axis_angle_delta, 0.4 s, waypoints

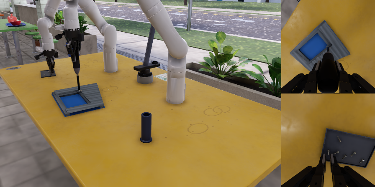R 435 -481 43, 1 -1 -100, -5 -100 1, 11. L 427 -59 221, 0 -1 -100, -74 -67 0, 37. Camera 914 1144 536, -56 -73 -39, -79 61 0

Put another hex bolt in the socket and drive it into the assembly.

right position: 0.0 0.0 0.0; rotation: -0.41 0.84 -0.37 0.1
left position: 0.0 0.4 -0.1; gripper: 0.0
